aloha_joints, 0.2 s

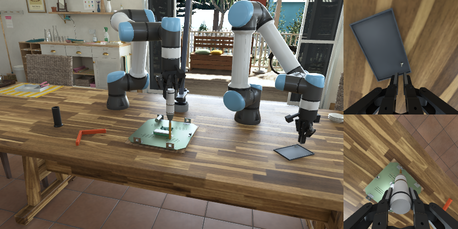R joints 35 25 70 95 90 -8, 532 75 1032, 1 -1 -100, 68 -73 1, 35. L joints -61 -2 141 139 90 48, 343 659 813, 0 0 -100, -94 -33 0, 10. Camera 1522 347 1338, -90 -24 -37, -26 96 1
[-1.073, -0.034, 2.455, 2.423, 1.568, 0.838, 0.12, 0.614, 0.440, 1.220, 1.658, 1.575, -0.136, 0.41]

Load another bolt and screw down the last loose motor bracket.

[-1.047, -0.029, 2.476, 2.479, 1.599, 0.851, 0.15, 0.612, 0.424, 1.256, 1.679, 1.574, -0.138, 0.27]
